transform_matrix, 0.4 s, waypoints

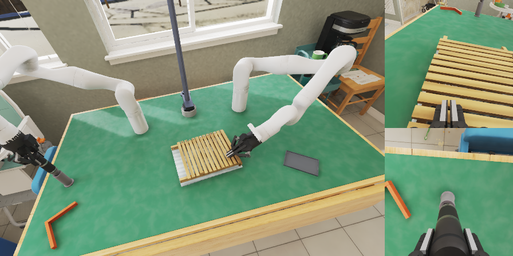R 340 -714 229, 0 0 -100, -100 -7 0, 36. L 444 127 74, 7 -86 -50, -97 -17 15, 3. Camera 908 -95 795, -69 8 -72, 21 97 -10
right matrix: 0.074 -0.997 0.000 0.340 -0.997 -0.074 0.002 -0.714 -0.002 0.000 -1.000 0.229; gripper: 0.036
left matrix: 0.214 -0.974 0.069 0.444 -0.481 -0.167 -0.861 0.127 0.850 0.152 -0.504 0.074; gripper: 0.003

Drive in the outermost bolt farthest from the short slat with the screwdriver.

right matrix: 0.074 -0.997 -0.001 0.340 -0.997 -0.074 0.000 -0.713 -0.001 0.001 -1.000 0.282; gripper: 0.027
left matrix: 0.213 -0.975 0.068 0.444 -0.481 -0.165 -0.861 0.127 0.851 0.151 -0.504 0.068; gripper: 0.007
